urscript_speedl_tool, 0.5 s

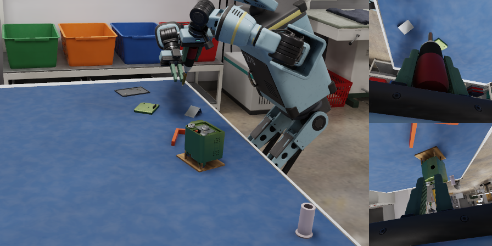R 6 599 1978, 23 66 -72, 95 1 31, 14. L 45 480 1856, -15 88 45, -95 0 -31, 37. Base. Camera 807, 2 37 93, 100 -5 0

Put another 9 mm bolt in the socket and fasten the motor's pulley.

speedl(in_tool([0.124, 0.008, -0.178, -0.01, 0.42, 0.00]), a=5) # right
rq_move(223) # right
speedl(in_tool([0.179, 0.001, -0.106, 0.01, 0.46, 0.00]), a=5) # left
rq_move(255) # left
set_base([0.000, 0.000, 0.000])
